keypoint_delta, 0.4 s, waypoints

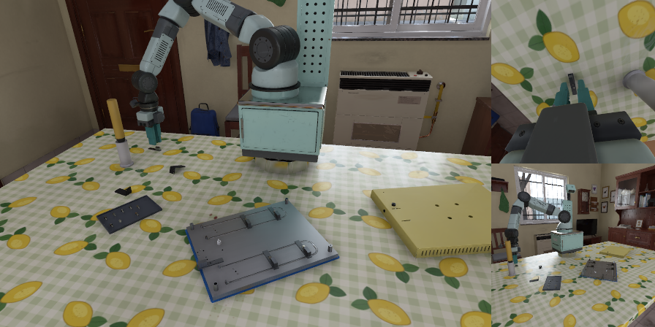R -363 478 1126, 0 100 -1, -42 -1 -91, 20. Camera 1282, -2 46 89, 100 4 0

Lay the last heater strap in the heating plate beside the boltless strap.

R505526501500499501500499501
